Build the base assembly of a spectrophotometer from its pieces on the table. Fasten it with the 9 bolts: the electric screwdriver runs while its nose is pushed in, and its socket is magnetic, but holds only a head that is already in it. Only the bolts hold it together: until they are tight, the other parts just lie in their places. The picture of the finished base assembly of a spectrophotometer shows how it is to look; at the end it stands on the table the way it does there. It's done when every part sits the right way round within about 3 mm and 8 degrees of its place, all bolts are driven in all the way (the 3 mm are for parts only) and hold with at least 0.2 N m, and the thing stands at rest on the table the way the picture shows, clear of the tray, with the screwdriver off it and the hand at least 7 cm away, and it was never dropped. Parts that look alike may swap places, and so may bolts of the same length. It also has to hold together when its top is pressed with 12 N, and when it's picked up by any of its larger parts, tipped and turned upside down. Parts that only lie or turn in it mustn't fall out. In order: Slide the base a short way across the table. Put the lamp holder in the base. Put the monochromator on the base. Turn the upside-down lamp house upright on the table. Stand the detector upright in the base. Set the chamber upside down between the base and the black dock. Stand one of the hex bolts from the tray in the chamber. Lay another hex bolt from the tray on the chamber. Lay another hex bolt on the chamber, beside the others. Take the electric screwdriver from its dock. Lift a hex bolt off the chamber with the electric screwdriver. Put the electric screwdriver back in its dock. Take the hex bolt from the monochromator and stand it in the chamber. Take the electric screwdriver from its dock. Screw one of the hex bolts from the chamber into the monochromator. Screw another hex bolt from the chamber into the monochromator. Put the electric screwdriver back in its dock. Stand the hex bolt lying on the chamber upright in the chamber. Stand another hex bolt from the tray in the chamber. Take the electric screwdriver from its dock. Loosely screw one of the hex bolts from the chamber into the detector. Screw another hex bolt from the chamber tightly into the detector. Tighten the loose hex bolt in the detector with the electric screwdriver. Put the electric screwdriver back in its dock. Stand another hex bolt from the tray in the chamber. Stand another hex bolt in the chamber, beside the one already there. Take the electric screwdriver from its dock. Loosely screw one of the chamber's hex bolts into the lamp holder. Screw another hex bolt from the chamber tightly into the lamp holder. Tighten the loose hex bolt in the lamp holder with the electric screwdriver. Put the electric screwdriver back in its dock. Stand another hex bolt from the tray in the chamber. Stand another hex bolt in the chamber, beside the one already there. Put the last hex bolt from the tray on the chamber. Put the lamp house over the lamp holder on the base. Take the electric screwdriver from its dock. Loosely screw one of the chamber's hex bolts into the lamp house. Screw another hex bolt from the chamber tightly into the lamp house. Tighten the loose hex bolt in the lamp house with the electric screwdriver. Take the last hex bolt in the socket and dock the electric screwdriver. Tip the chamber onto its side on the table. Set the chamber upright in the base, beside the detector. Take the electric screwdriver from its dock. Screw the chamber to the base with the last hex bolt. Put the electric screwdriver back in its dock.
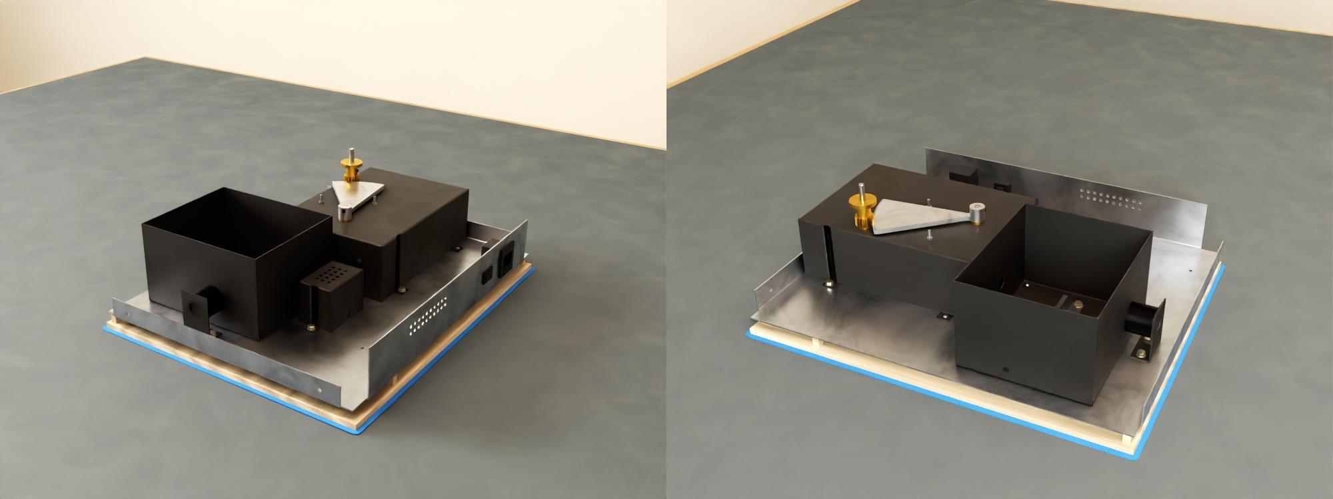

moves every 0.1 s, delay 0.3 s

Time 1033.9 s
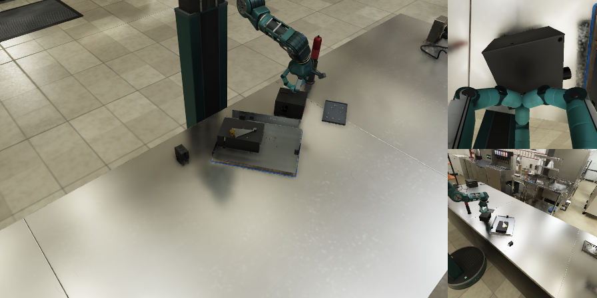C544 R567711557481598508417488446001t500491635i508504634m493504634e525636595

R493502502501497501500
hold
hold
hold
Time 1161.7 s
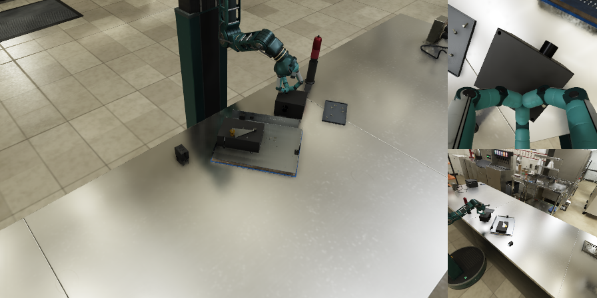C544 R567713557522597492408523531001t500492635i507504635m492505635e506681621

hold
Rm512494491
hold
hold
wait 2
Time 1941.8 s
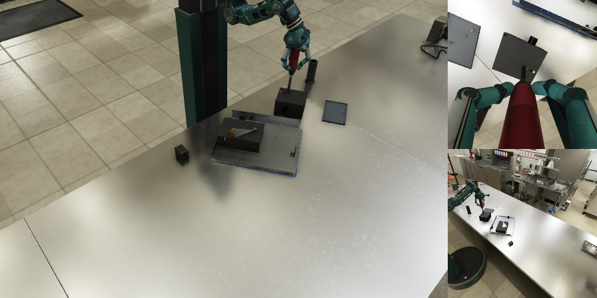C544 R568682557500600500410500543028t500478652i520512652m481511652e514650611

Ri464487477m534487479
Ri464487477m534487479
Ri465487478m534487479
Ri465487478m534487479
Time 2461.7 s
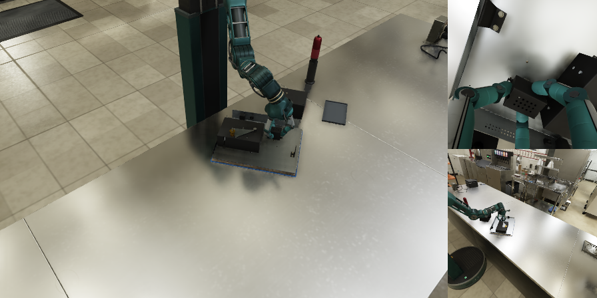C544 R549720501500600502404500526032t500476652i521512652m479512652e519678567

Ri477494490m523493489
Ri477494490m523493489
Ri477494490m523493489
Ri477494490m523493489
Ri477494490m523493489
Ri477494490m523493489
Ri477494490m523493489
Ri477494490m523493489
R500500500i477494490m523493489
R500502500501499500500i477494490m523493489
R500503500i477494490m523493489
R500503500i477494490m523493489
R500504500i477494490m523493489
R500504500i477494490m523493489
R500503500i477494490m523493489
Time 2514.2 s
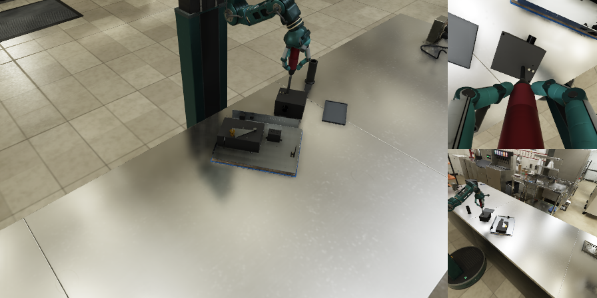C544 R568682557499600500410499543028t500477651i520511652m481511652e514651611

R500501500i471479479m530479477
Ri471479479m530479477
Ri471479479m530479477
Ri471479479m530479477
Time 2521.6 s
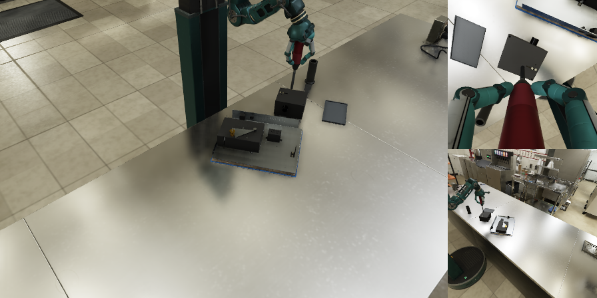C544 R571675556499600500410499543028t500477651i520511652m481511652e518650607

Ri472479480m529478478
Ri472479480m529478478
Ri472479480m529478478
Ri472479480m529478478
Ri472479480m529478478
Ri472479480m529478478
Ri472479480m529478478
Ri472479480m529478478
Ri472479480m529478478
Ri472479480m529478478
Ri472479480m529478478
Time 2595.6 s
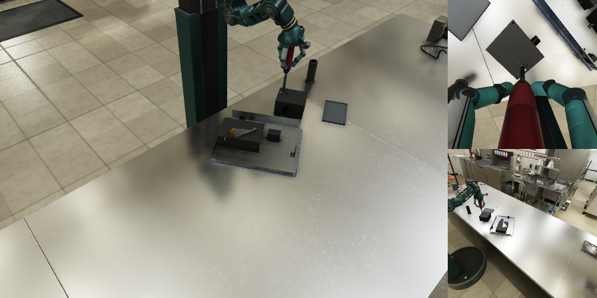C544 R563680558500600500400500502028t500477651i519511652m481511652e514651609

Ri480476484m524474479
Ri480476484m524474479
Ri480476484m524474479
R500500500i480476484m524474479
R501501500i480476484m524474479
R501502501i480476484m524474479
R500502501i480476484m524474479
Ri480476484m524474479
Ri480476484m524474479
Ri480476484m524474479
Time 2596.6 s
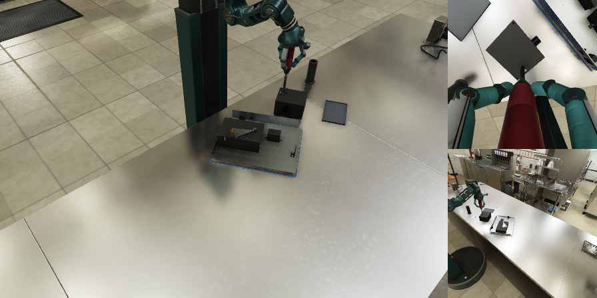C544 R563681558500600500400500502028t500477651i519511652m481511652e513651610

Ri480476484m524474479
R500500500i480476484m524474479
Ri480476484m524474479
Ri480476484m524474479
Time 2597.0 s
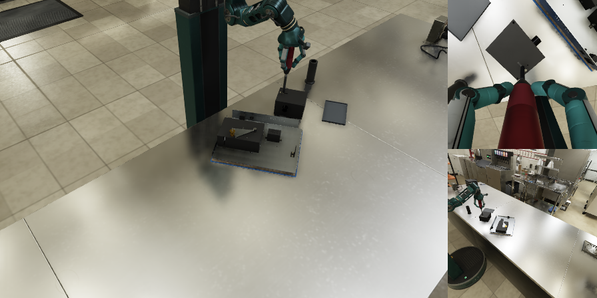C544 R563681558500600500400500502028t500477651i519511652m481511652e513651610

Ri480476484m524474479
Ri480476484m524474479
Ri480476484m524474479
R501501500i480476484m524474479
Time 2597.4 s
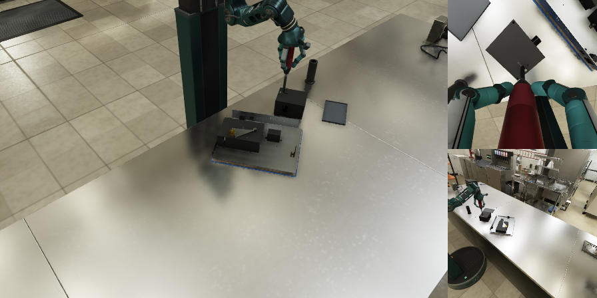C544 R563681558500600500400500502028t500477651i519511652m481511652e513651610

R502501500i480476484m524474479
R503501499i480476484m524474479
R505501498i480476484m524474479
R506501498i480476484m524474479
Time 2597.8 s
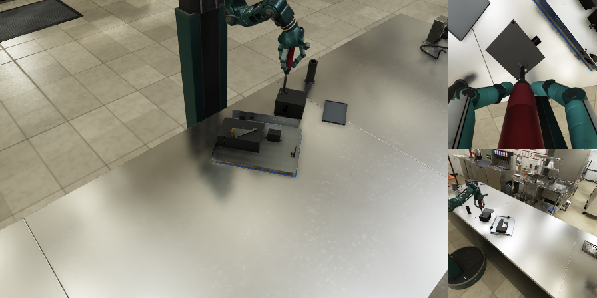C544 R563682558500600500400500502028t500477651i520511652m481511652e514651610

R506501498i480476484m524474479
R506501498t499527485i480476484m524474479
R506500498i480476484m524474479
R506500499t499526486i480476484m524474479
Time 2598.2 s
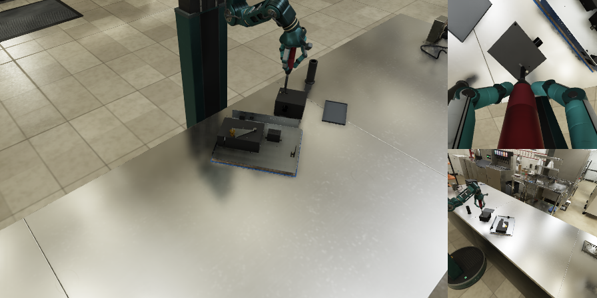C544 R565682558499600500400499502028t500477651i519511652m481511652e515650608

R506501499i480476483m524474479
Ri480476484m524474479
Rt499527485i480476484m524474479
Ri480476484m524474479
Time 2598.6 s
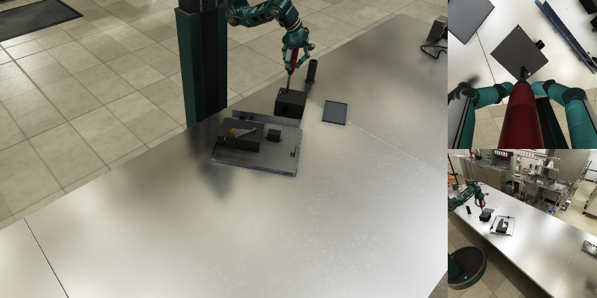C544 R568682557499600500400499502028t500477651i519511652m481511651e516650607

Rt499526486i480476484m524474480
Ri480476484m524474479
Ri480476484m524474480
Rt499527485i480476484m524474479
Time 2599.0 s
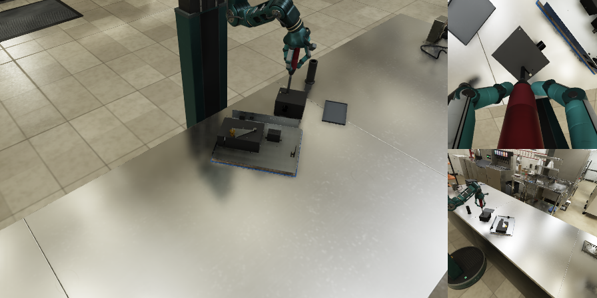C544 R568682557499600500400499502028t500477651i520511652m481511651e516650607

Ri480476484m524474479
Ri480476484m524474480
Rt499526486i480476484m524474479
Ri480476484m524474479
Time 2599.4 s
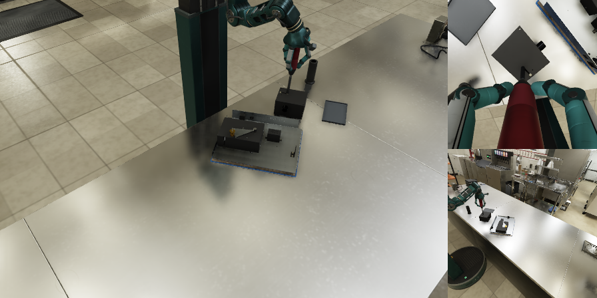C544 R568682557499600500400499502028t500477651i520511652m481511651e516650607

Ri480476484m524474480
Rt499527485i480476484m524474479
Ri480476484m524474479
Ri480476484m524474480
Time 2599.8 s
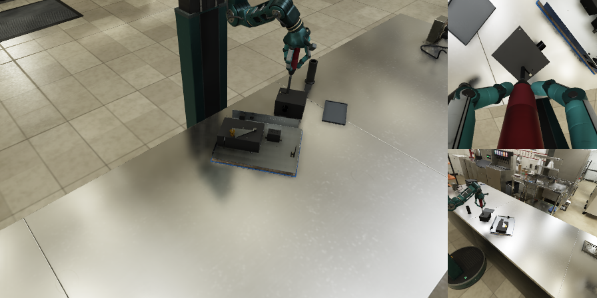C544 R568682557499600500400499502028t500477651i519511652m481511651e516650607

Rt499526486i480476484m524474479
Ri480476484m524474479
Ri480476484m524474480
Rt499527485i480476484m524474479
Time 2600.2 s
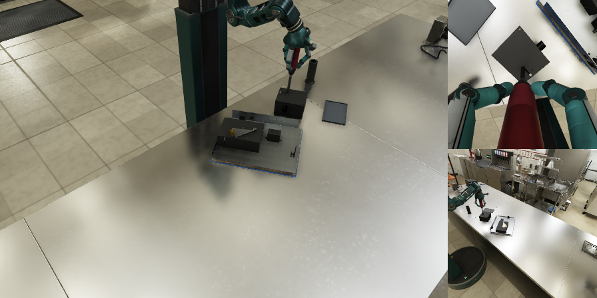C544 R568682557499600500400499502028t500477651i520511652m481511651e516650607

Ri480476484m524474479
Ri480476484m524474480
Rt499526486i480476484m524474479
R501502500i480476484m524474479
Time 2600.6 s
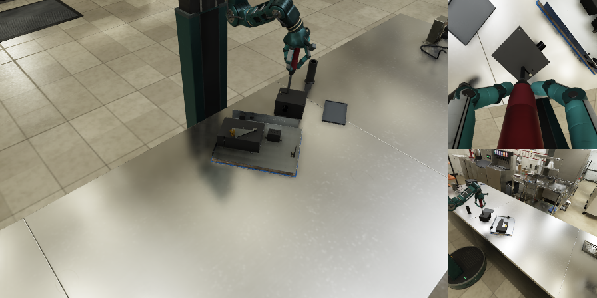C544 R568682557499600500400499502028t500477651i520511652m481511651e516650607

R501504500i480477484m524474480
R501504500i480476483m524474479
Rt499527485i480477484m524474479
Ri480477484m524474479
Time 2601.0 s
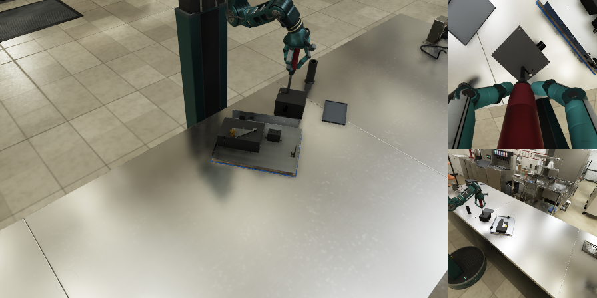C544 R568682557499600500400499502028t500477651i520511652m481511651e516650607

Ri480477484m524474479
Rt499526486i480477484m524474479
Ri480477484m524474479
Ri480477484m524474479
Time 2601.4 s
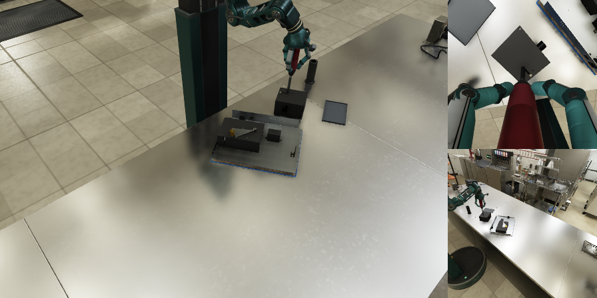C544 R568683557499600500400499502028t500478651i520511651m481511651e516650607

Ri480477484m524474479
Rt499527485i480477484m524474479
Ri480477484m524474479
R500501500i480477484m524474479
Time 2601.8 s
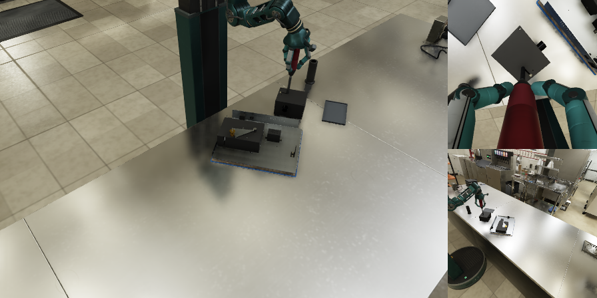C544 R568683557499600500400499502028t500477651i520511651m481511651e516650607

R498500501t499526486i480477484m524474480
R497499502i480477484m524474479
R496498502t499525486i480477484m524474479
R497497501i480477484m524474479
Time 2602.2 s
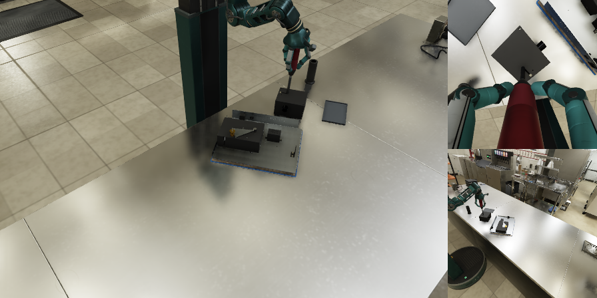C544 R568682557499600500400499502028t500477651i520511651m481511651e516650607

R499494500t499526486i480477484m524474480
R501490500t499527485i480477484m524474479
R502489500i480477484m524474479
R500488502t499526486i480477484m524474479
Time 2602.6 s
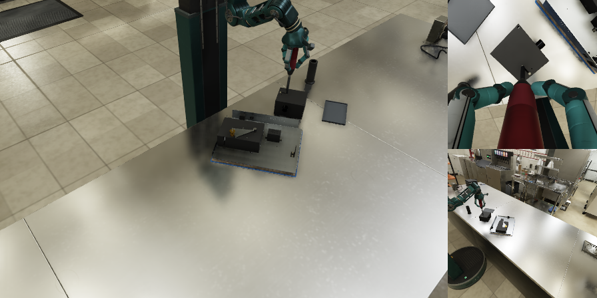C544 R567681558500600500400500502028t500477651i520511652m481511651e515650608

R496486506i480477484m524474479
R495488507i480477484m524474479
R497493504i480477484m524474480
Ri480477484m524474480
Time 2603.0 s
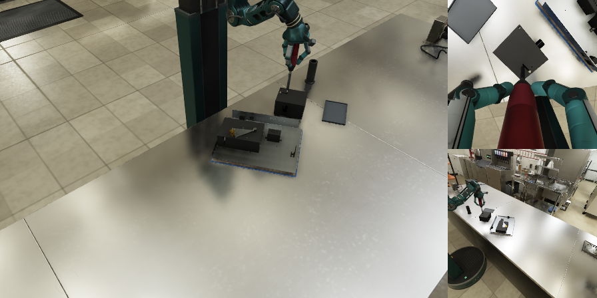C544 R567676559500600500400500502028t500477651i520511652m481511651e516650607

R500499500i480477484m524474480
Ri480477484m524474479
Ri480477484m524474479
Rt499526486i480477484m524474480
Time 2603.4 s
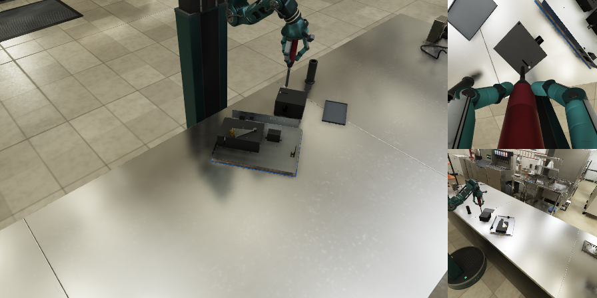C544 R566675560500600500400500502028t500477651i519511652m481511651e516650607

Rt499526486i480477484m524474480
Rt499526486i480477484m524474480
Ri480477484m524474479
Ri480477484m524474479
Ri480477484m524474479
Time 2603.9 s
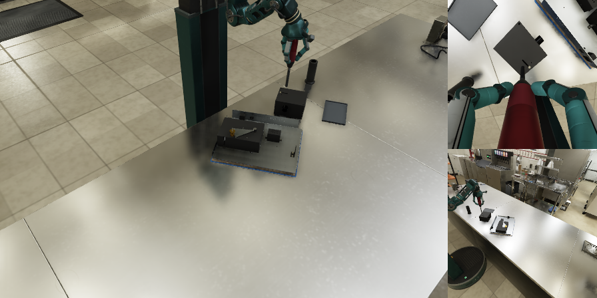C544 R566675560500600500400500502028t500477651i519511652m481511651e516650607

Ri480477484m524474479
Ri480477484m524474479
Ri480477484m524474479
R500499500i480477484m524474479
Ri480477484m524474479
Ri480477484m524474479
Ri480477484m524474479
Ri480477484m524474479
Ri480477484m524474479
Ri480477484m524474479
Ri480477484m524474479
Ri480477484m524474479
Ri480477484m524474479
Ri480477484m524474479
Ri480477484m524474479
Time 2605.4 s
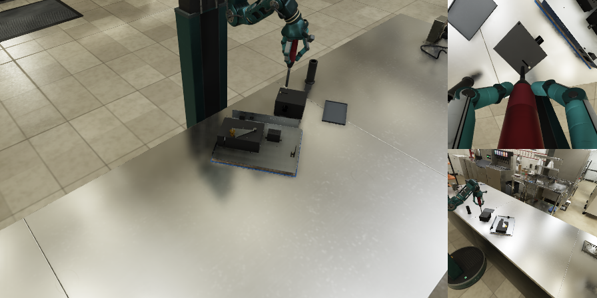C544 R566675560500600500400500502028t500477651i519511652m481511651e516650607

Ri480477484m524474479
Ri480477484m524474479
Ri480477484m524474479
Ri480477484m524474479
Ri480477484m524474479
Ri480477484m524474479
Ri480477484m524474479
Ri480477484m524474479
Ri480477484m524474479
Ri480477484m524474479
Ri480477484m524474479
Rt499526485i480477484m524474479
Rt499526485i480477484m524474479
Ri480477484m524474479
Rt499526486i480477484m524474480
Rt499526486i480477484m524474480
Rt499526486i480477484m524474480
Rt499526486i480477484m524474480
Rt499526486i480477484m524474480
Rt499526486i480477484m524474480
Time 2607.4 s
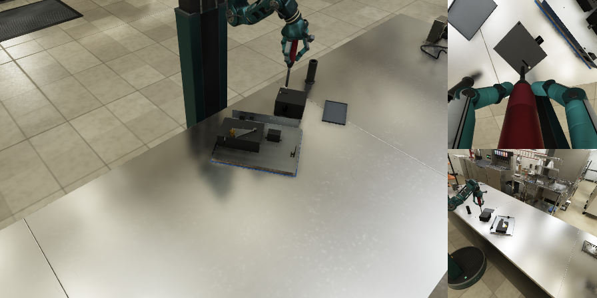C544 R566675560500600500400500502028t500477651i520511652m481511651e516650607

Rt499526486i480477484m524474480
Rt499526486i480477484m524474480
Rt499526486i480477484m524474480
Rt499526486i480477484m524474480
Rt499526486i480477484m524474480
Rt499526486i480477484m524474480
Rt499526486i480477484m524474480
Rt499526486i480477484m524474480
Rt499526486i480477484m524474480
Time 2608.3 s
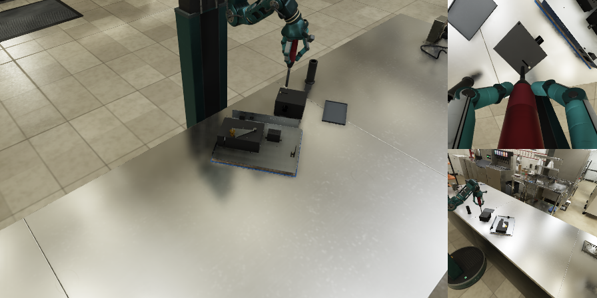C544 R566675560500600500400500502028t500477651i520511652m481511651e516650607

Rt499526486i480477484m524474480
Rt499526486i480477485m524474480
Rt499526486i480477485m524474480
Rt499526486i480477484m524474480
Rt499526486i480477484m524474480
Rt499526486i480477484m524474480
Rt499526486i480477484m524474480
Rt499526486i480477484m524474480
Rt499526486i480477484m524474480
Rt499526486i480477484m524474480
Rt499526486i480477484m524474480
Rt499526486i480477484m524474480
Rt499526486i480477484m524474480
Rt499526486i480477484m524474480
Rt499526486i480477484m524474480
Rt499526486i480477484m524474480
Rt499526486i480477484m524474480
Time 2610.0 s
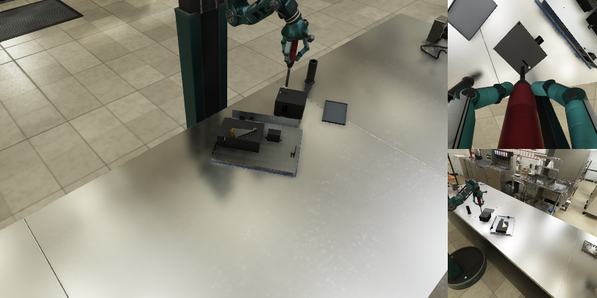C544 R566675560500600500400500502028t500477651i520511652m481511651e516650607

Rt499526486i480477484m524474480
R498498497500501500500t499526486i480477485m524474480
R495497490500505500500t499526486i480477485m524474480
R492496482500509500500t499526486i480477484m524474480
R489495474500512500500t499526486i480477484m524474480
R486494468499515500500t499526486i480477484m524474480
R485494465499517500500i480477484m524474479
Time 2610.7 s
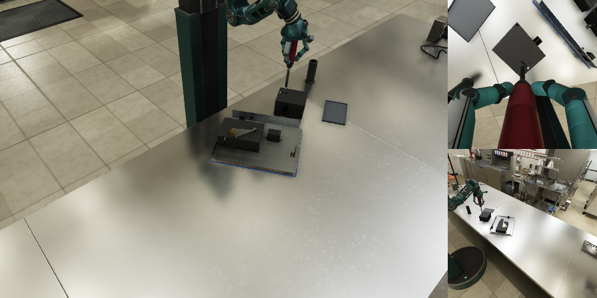C544 R565675557500600500400500507028t500477651i520511652m481511651e516650606

R484494464500517500500i480477484m524474479
R484495462500518499500i480477484m524474479
R483495462499518499500i480477484m524474479
R483496463499517500500t499526486i480477484m524474480
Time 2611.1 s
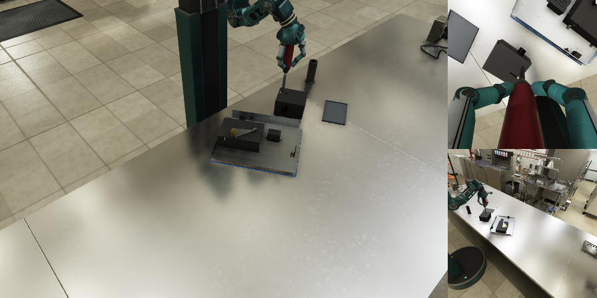C544 R558673543500600500405500530028t500477651i520511652m481511651e517649599

R484496464499517500500t499526486i480477485m524474480
R484495464500518500500i480477484m524474479
R483495464499518500500t499526485i480477484m524474479
R483496464499518500500t499526485i480477484m524474479
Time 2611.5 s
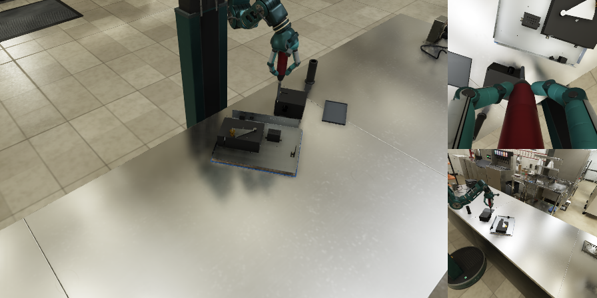C544 R551671527501600500416501554028t500477651i520511652m481511651e517646590

R484499466499516500500t499526486i480477485m524474480
R486504470499514499500t499526486i480477484m524474480
R489510478499511499500t499526486i480477484m524474480
R495514488499506500500i480477484m524474479
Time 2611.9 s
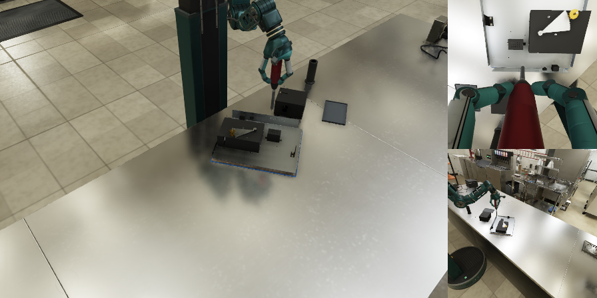C544 R543670512501600500433501574028t500477651i519511652m481511651e517642581

R499515497t499526486i480477485m524474480
R500513501t499526486i480477485m524474480
R500510501500500500500t499526485i480477484m524474479
Rt499526485i480477484m524474479
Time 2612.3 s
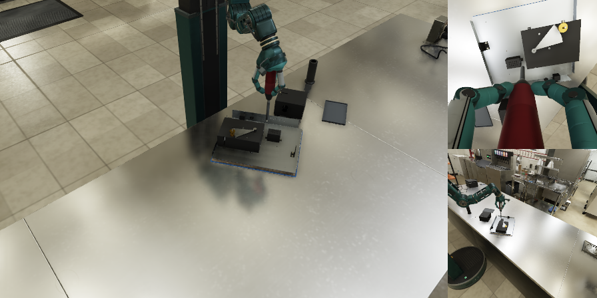C544 R539675503502600499443502582028t500477651i519511652m481511651e516642579

Rt499526485i480477484m524474479
Rt499526486i480477485m524474480
Rt499526486i480477484m524474480
Rt499526486i480477484m524474480
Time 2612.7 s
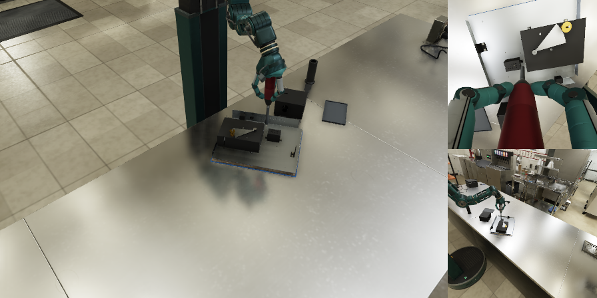C544 R539679503502600499443502582028t500477651i519511652m481511651e516642580

Rt499526486i480477485m524474480
Rt499526486i480477485m524474480
Ri480477484m524474479
Rt499526485i480477484m524474479
Rt499526486i480477485m524474480
Rt499526486i480477484m524474480
Rt499526486i480477484m524474480
Rt499526486i480477485m524474480
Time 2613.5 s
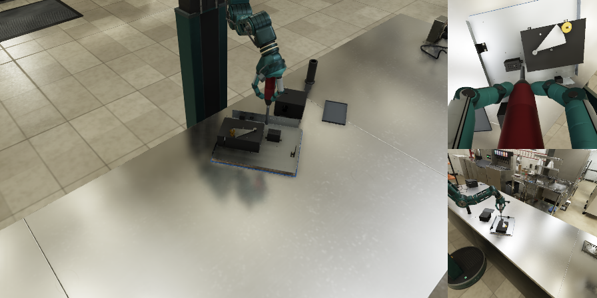C544 R539679503502600499443502582028t500477651i519511652m481511651e516642580

Rt499526486i480477485m524474480
Rt499526485i480477484m524474479
Rt499526485i480477484m524474479
Rt499526486i480477484m524474480
Rt499526486i480477484m524474480
Rt499526486i480477484m524474480
Rt499526486i480477485m524474480
Rt499526486i480477485m524474480
Rt499526485i480477484m524474479
Rt499526485i480477484m524474479
Rt499526486i480477484m524474480
Rt499526486i480477484m524474480
Rt499526486i480477484m524474480
Rt499526486i480477485m524474480
Rt499526486i481477485m524474480
Rt499526485i480477484m524474479
Rt499526485i480477484m524474479
